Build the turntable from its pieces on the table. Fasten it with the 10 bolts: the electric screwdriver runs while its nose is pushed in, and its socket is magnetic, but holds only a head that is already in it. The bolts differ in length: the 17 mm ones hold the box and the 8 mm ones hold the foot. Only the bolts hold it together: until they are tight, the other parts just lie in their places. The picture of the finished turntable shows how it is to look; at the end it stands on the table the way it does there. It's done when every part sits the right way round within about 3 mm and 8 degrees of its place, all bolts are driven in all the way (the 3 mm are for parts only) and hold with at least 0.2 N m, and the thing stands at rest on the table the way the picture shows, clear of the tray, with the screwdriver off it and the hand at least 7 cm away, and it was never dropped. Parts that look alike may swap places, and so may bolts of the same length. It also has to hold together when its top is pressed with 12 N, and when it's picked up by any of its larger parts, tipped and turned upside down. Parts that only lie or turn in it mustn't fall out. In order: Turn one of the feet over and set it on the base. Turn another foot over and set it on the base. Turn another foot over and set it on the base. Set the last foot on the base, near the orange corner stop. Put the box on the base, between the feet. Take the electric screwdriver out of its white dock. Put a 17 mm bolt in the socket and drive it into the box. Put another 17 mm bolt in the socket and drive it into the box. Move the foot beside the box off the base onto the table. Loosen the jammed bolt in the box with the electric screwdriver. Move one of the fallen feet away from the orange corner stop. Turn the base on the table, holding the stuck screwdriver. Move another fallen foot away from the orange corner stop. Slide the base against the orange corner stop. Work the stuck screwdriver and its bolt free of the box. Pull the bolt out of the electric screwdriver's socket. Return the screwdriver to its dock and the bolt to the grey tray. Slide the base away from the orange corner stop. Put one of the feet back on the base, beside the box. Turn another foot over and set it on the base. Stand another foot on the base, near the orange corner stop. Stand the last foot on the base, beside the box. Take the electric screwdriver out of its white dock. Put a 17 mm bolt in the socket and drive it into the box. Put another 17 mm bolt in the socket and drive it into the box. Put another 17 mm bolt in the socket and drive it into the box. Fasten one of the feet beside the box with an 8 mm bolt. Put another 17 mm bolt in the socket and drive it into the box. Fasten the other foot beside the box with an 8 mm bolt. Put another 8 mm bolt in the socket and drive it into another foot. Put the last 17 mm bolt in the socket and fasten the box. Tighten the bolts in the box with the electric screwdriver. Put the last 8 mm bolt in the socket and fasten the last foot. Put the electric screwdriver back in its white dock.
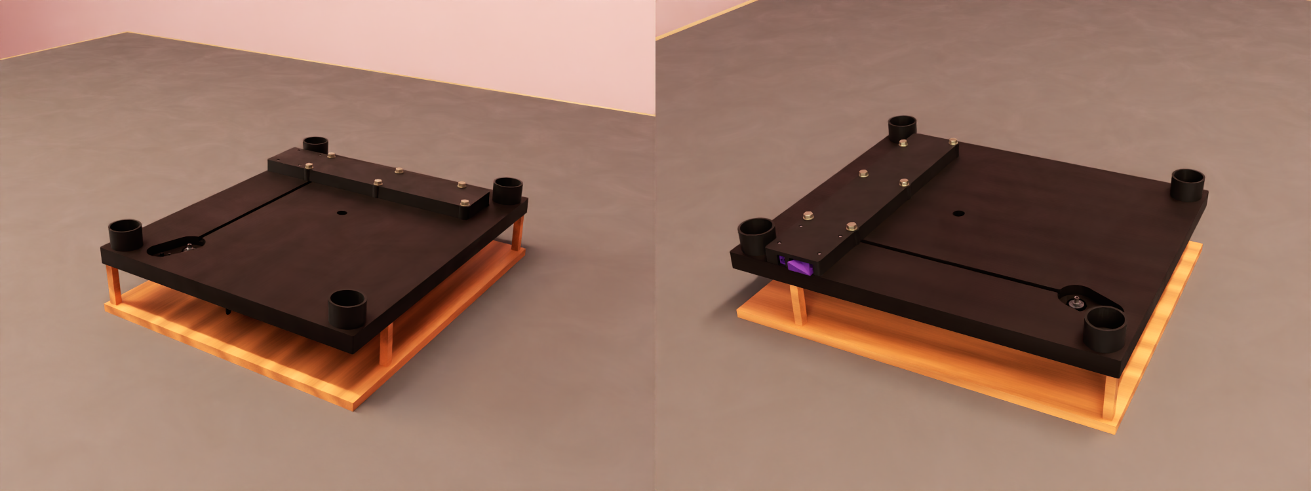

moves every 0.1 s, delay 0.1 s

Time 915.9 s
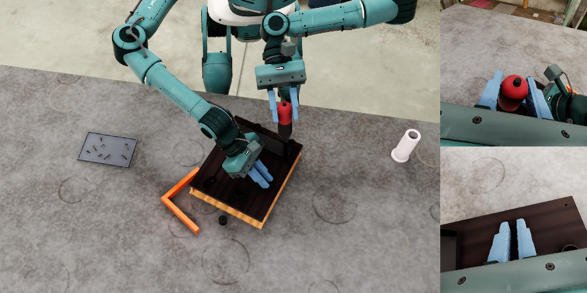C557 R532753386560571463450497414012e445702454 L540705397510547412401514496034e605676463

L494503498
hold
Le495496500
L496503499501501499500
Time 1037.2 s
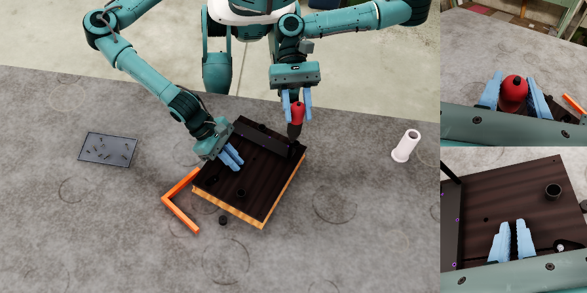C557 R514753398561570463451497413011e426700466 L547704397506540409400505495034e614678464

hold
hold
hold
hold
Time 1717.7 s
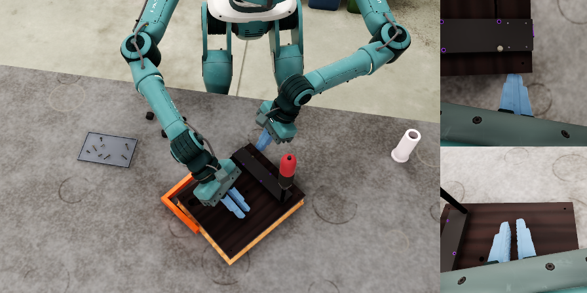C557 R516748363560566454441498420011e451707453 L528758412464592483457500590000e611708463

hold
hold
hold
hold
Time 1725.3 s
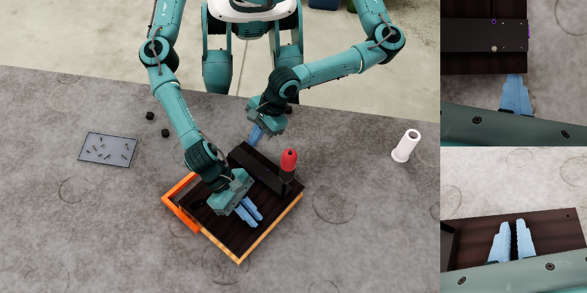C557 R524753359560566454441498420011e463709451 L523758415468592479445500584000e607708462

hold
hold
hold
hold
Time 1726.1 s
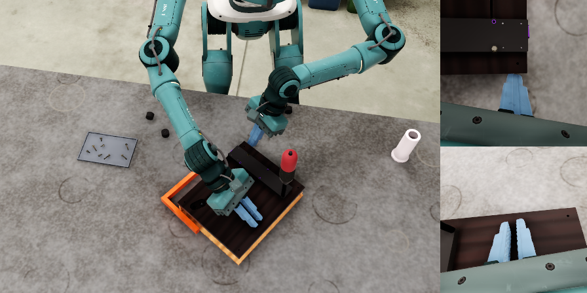C557 R524753359560566454441498420011e463709451 L523758415468592479445500584000e607708462

hold
hold
hold
hold
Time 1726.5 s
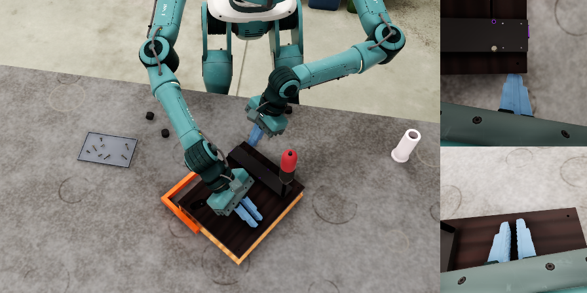C557 R524753359560566454441498420011e463709451 L523758415468592479445500584000e607708462

hold
hold
hold
hold
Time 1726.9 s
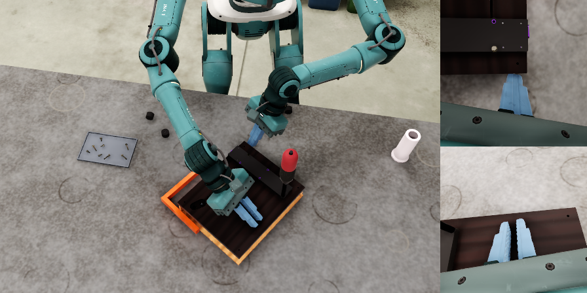C557 R524753359560566454441498420011e463709451 L523758415468592479445500584000e607708462

hold
hold
hold
hold
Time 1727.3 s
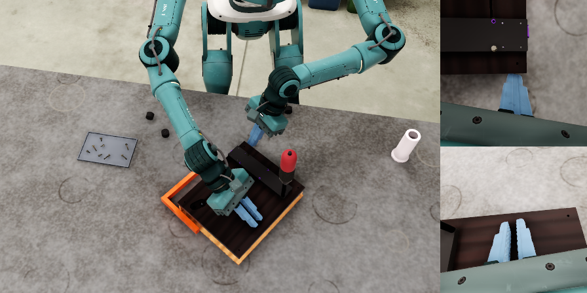C557 R524753359560566454441498420011e463709451 L522758415468592479445500584000e607708462

hold
hold
hold
L500500500
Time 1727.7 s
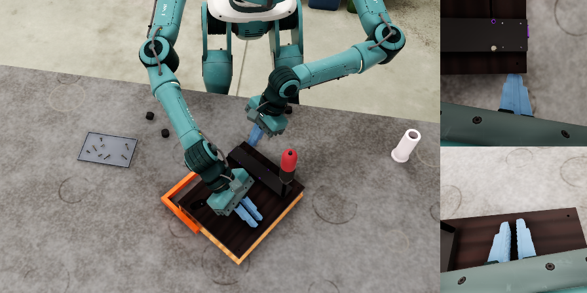C557 R524753359560566454441498420011e463709451 L522758415468592479445500584000e607708462

L504499504
L507495508
L508482506
L506468501500499500540
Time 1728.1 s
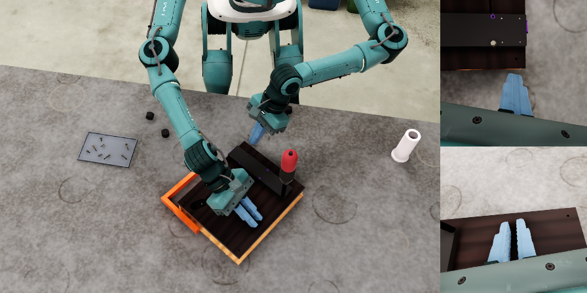C557 R524753359560566454441498420011e463709451 L524756417468592479445500584000e611706463

L506457494498496501540
L508452487496493503540
L511453479494490505540
L514457472492487507540
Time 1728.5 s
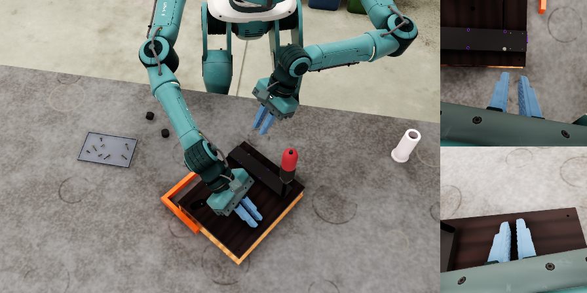C557 R524753359560566454441498420011e463709451 L527739415467591473440502580020e613699462

L516458468490485507537
L517458468490485507500
L517457468490484507500
L516458470491484507500
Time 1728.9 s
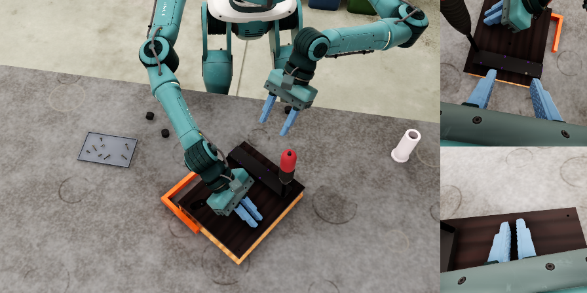C557 R524753359560566454441498420011e463709451 L535717400466581452422505563061e617691463

L516459471491485507500
L516464471491486507500
L511476469492488505500
L504491470494492503500
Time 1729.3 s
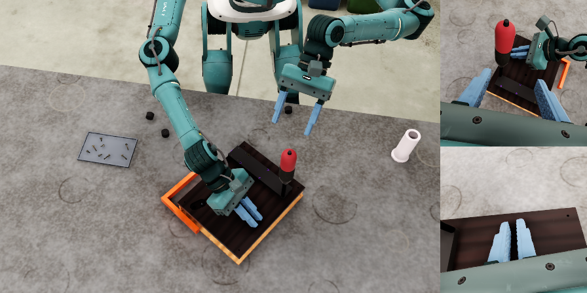C557 R524753359560566454441498420011e463709451 L542700387471570434410503543066e617686463

L498504476497496502500
L497510483
L497508492
hold
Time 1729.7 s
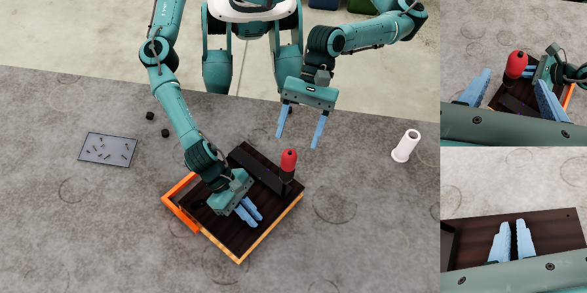C557 R524753359560566454441498420011e463709451 L542701378473567430408502538066e613687462

hold
L500501499
hold
hold
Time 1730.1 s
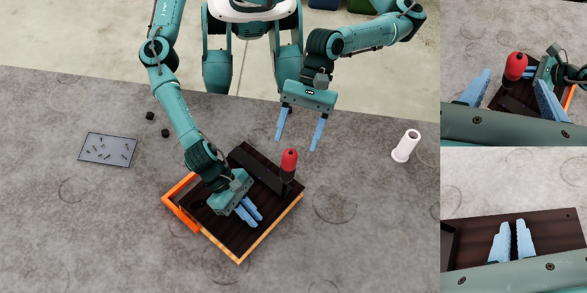C557 R524753359560566454441498420011e463709451 L542701378473566430408503538066e613687462

hold
hold
hold
hold
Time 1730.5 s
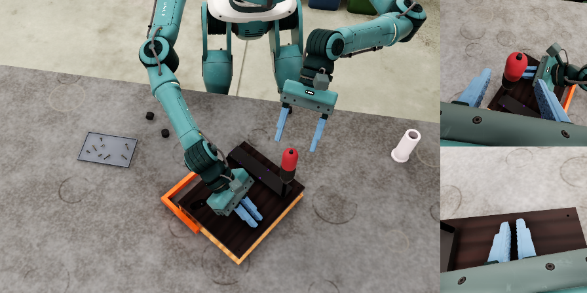C557 R524753359560566454441498420011e463709451 L542702378473566430408503538066e613687462

hold
hold
hold
hold
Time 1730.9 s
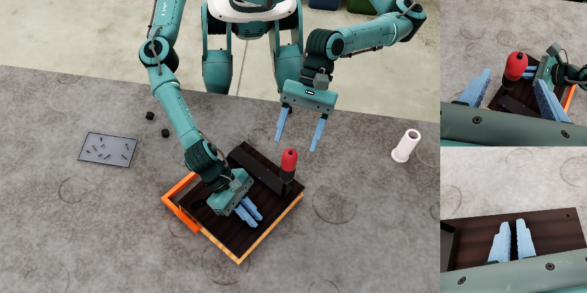C557 R524753359560566454441498420011e463709451 L542702378473566430408503538066e613687462

hold
hold
hold
hold
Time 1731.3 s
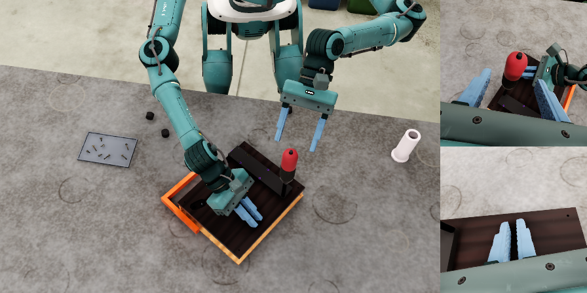C557 R524753359560566454441498420011e463709451 L542702378473566430408503538066e613687462

hold
hold
hold
hold
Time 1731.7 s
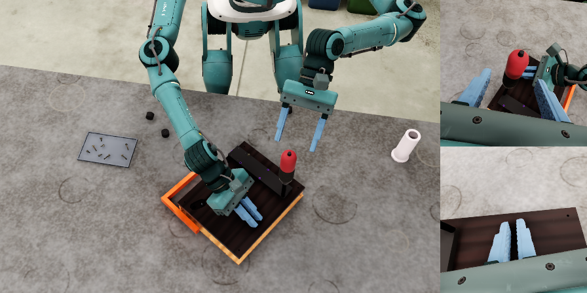C557 R524753359560566454441498420011e463709451 L542702378473566430408503538066e613687462

hold
hold
hold
hold
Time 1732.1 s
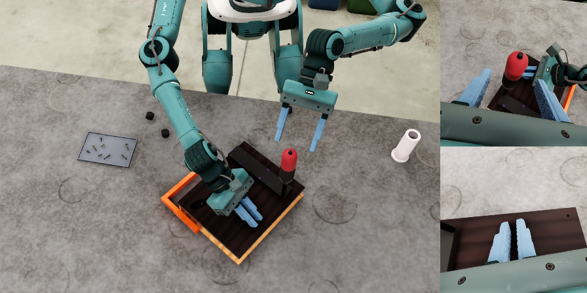C557 R524753359560566454441498420011e463709451 L542701378473566430408503538066e613687462

R500506501 L499503496
L496509489
L493516482
L493519478
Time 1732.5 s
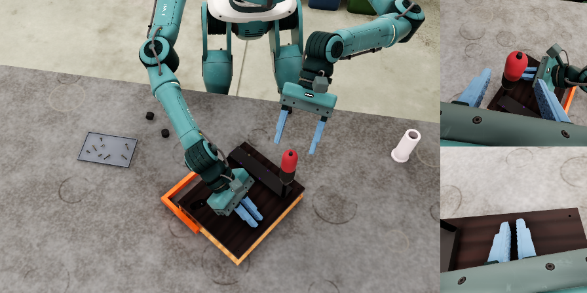C557 R524753359560566454441498420011e463709451 L541704375473567430408502538066e609689461

L493519477499500500500
L493520478
L493518481
L494514485
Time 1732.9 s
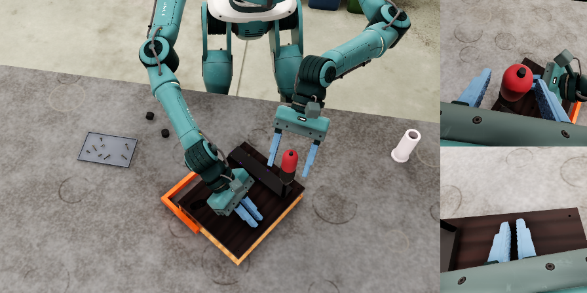C557 R524753359560566454441498420011e463709451 L537712365473566430408503538066e601692459

L496509490
L499505495
hold
hold
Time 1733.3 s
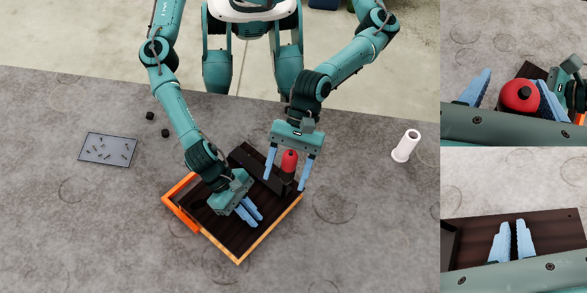C557 R524753359560566454441498420011e463709451 L536715362473566430408503538066e598692459

L500501500500500500460
L500501500500500500460
L500501499500500500460
L500500499500500500460
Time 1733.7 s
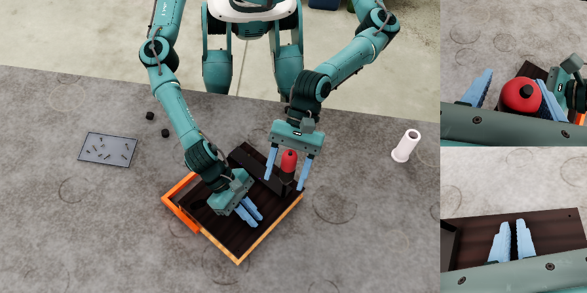C557 R524753359560566454441498420011e463709451 L536716362473566430408503538058e598693459

L499500499500500500462
hold
hold
hold
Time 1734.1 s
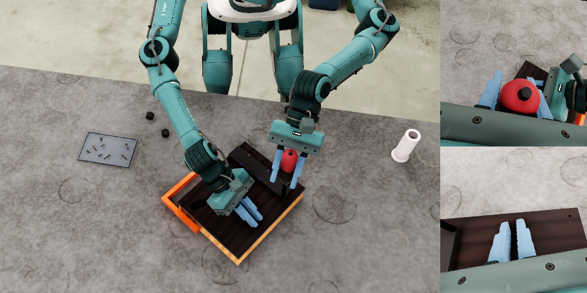C557 R524753359560566454441498420011e463709451 L536716362473566430408503538034e598692459

hold
hold
L500499499
L500500499
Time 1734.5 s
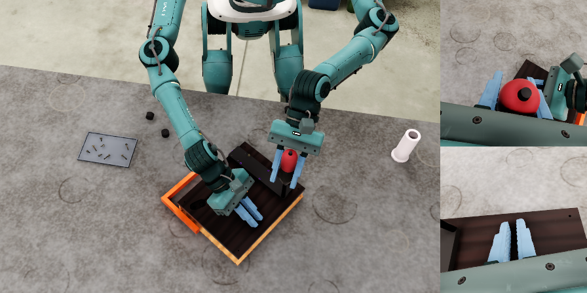C557 R524753359560566454441498420011e463709451 L536716362474567430408503538034e597692459

hold
L500500499
hold
hold
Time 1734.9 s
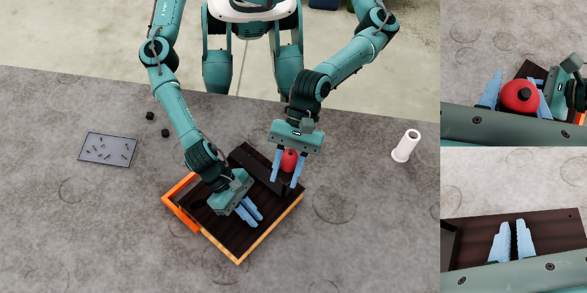C557 R524753359560566454441498420011e463709451 L536716362474567430408503538034e597692459

L500500498
hold
hold
hold
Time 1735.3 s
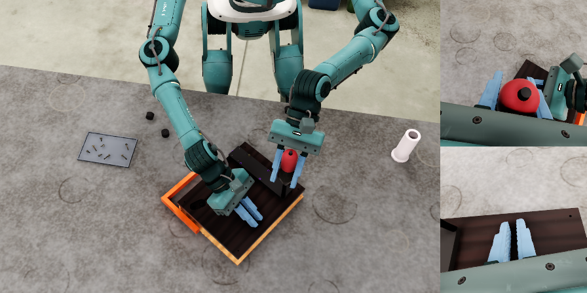C557 R524753359560566454441498420011e463709451 L536715362473567430408503538034e597692459

hold
hold
L500501499
hold
